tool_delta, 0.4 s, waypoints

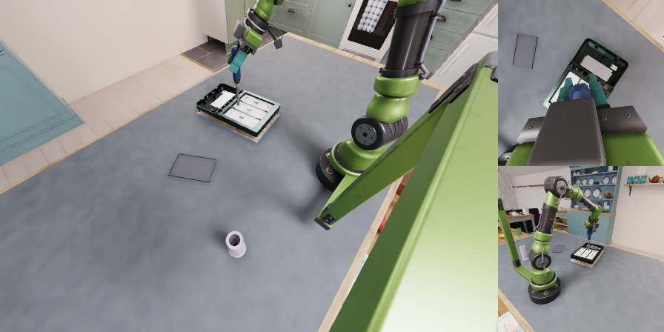R -53 315 613, -55 83 -7, -16 -3 99, 31. Camera 533, 0 84 55, 100 0 0

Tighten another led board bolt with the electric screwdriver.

R504501494500500500469
